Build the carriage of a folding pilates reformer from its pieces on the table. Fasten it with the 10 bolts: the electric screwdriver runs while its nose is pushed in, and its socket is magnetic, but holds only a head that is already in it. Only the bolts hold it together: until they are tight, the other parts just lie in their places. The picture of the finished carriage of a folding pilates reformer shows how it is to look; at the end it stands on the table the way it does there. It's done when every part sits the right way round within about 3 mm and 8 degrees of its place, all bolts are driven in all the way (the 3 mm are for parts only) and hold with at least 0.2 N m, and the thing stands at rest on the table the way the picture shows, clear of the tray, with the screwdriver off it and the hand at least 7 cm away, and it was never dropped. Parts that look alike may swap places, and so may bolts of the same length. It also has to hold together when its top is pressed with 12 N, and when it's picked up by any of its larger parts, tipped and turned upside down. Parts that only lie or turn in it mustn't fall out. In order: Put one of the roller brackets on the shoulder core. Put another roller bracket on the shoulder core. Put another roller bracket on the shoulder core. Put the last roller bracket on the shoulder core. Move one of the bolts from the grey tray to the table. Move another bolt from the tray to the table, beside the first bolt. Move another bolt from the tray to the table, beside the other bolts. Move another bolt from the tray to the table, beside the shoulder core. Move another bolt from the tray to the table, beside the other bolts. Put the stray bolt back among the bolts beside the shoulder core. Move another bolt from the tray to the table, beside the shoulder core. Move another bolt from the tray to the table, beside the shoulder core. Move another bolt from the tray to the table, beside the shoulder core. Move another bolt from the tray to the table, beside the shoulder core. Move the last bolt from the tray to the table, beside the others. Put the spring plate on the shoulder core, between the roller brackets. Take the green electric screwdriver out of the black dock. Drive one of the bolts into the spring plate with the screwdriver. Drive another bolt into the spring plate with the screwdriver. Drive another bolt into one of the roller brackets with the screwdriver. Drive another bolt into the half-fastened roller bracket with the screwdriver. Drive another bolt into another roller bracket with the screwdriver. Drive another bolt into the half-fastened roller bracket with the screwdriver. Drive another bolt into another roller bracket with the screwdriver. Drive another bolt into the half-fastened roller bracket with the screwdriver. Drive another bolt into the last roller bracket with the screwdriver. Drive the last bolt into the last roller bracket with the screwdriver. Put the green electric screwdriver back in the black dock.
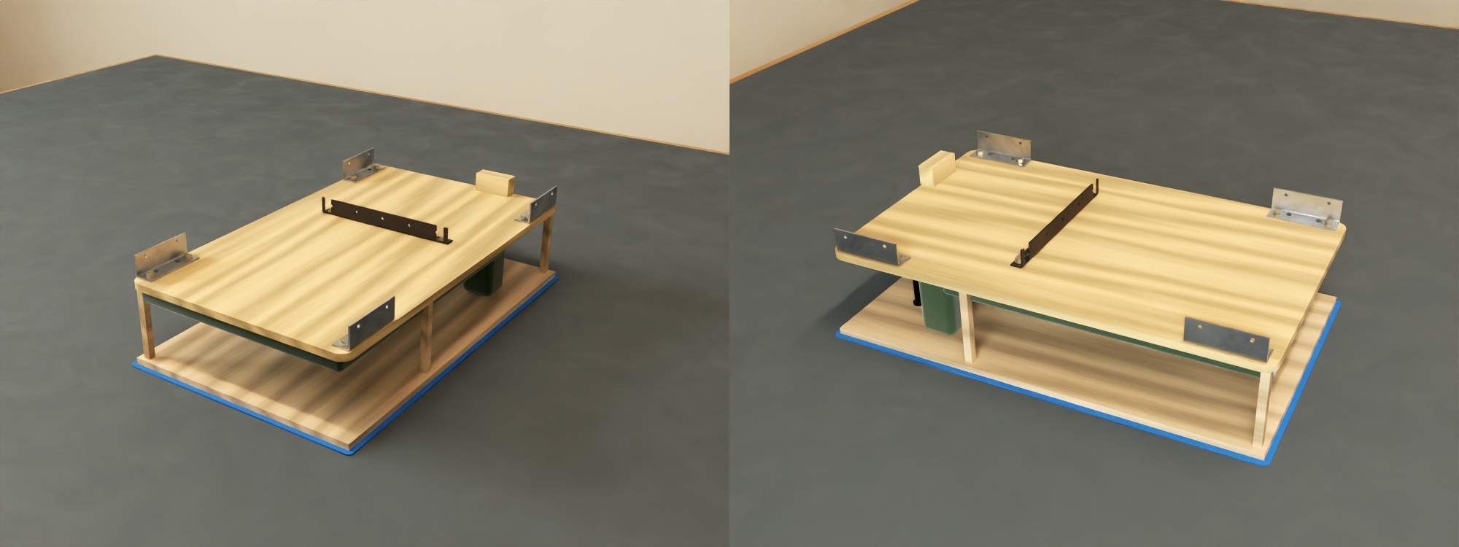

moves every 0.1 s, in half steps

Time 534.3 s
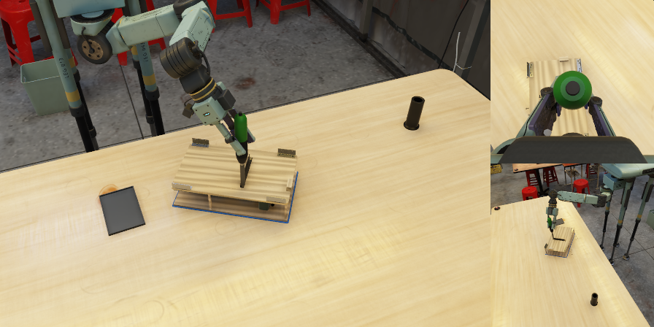C543 R490682468550585484470500405030e457647566

R502512502
hold
R504512499
hold
